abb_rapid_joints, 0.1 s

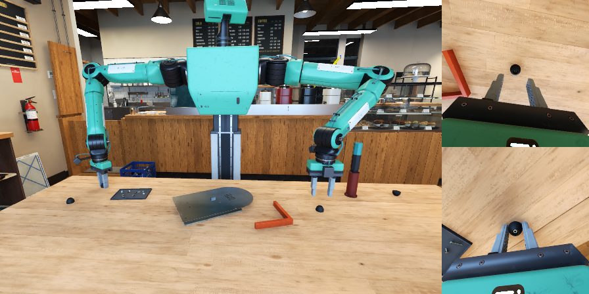R joints 51 93 -110 109 -115 35 -122, 253 -566 12, 0 0 -100, -49 -87 0, 28. L joints 68 73 -107 118 63 -60 -128, 397 385 74, -1 0 -100, 2 100 0, 46. Torso joints 732. Base. Camera 1146 82 431, -97 -9 -24, -9 100 -1
T_ROB_R: MoveAbsJ [51.1,93.0,-109.8,109.1,-115.1,35.3,-121.5], vmax, fine, tool0;
T_ROB_R: g_MoveTo 27.7;
T_ROB_L: MoveAbsJ [67.7,73.0,-107.4,117.9,63.4,-60.3,-127.9], vmax, fine, tool0;
T_ROB_L: g_MoveTo 46.5;
Set_torso [731.8];
Set_base [0.0,0.0,0.0];

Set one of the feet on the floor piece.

T_ROB_R: MoveAbsJ [51.1,93.1,-109.8,109.2,-115.2,35.4,-121.4], vmax, fine, tool0;
T_ROB_R: g_MoveTo 15.4;
Set_base [0.1,0.2,0.0];
